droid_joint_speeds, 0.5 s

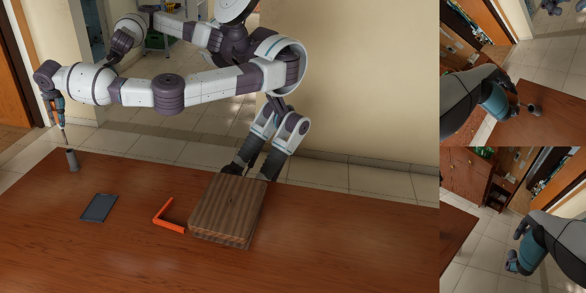R joints 142 75 -105 130 -117 105 -71, 592 -419 274, 0 1 -100, 50 -86 -1, 16, tips 24 32 134, 26 84 135, 9 54 93. L joints 119 -5 -80 46 -81 69 141, 857 -278 248, 6 10 -99, -6 99 10, 24, tips 21 -35 153, 33 -79 154, 8 -78 154. Torso joints 397. Base. Camera 1056 1146 971, -48 -68 -56, -81 58 -2

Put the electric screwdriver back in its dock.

[0.00, 0.01, 0.00, 0.00, 0.00, 0.00, 0.00, 0.86, 0.000, 0.000, 0.000, 0.000, 0.000, 0.000, 0.000, 0.000, 0.000, 0.00, 0.00, 0.00, 0.00, 0.00, 0.00, 0.00, 0.93, 0.000, 0.000, 0.000, 0.000, 0.000, 0.000, 0.000, 0.000, 0.000, 0.000, 0.000, 0.000, 0.004]
